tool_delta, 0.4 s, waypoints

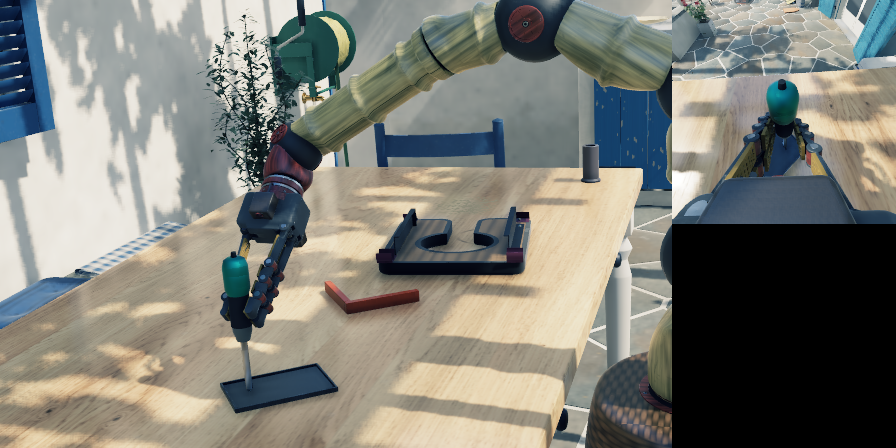R -165 464 1303, -30 65 -70, -92 0 39, 30. Base. Camera 591, -2 26 96, 100 8 0

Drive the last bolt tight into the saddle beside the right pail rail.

R499502499528500476470 B500500500
